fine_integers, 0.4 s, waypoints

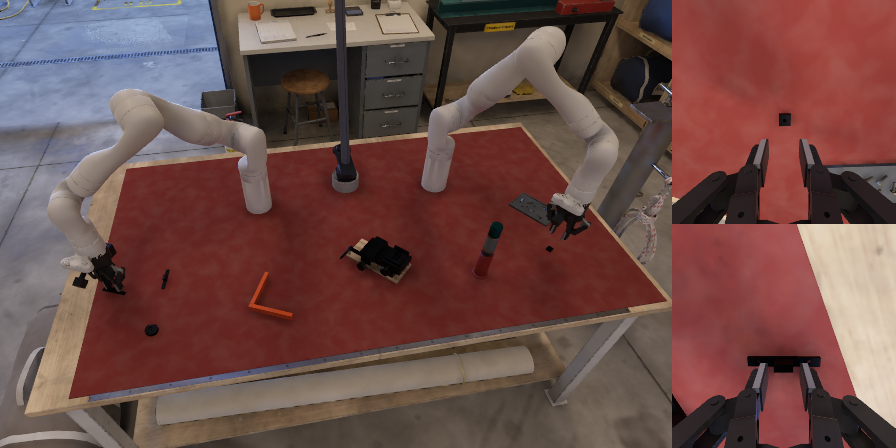R 359 -780 31, 4 2 -100, -41 -91 -4, 32. L 443 601 91, 0 0 -100, -87 -50 0, 31. Camera 1264 -256 1093, -69 12 -71, 17 98 0
35880,-78038,3077,-30405,6491,-564,3196,44260,60103,9108,27150,-15748,-30,3075

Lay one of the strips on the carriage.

35900,-78079,3081,-30429,6495,-617,0,44255,60126,9116,27227,-15672,-26,3018
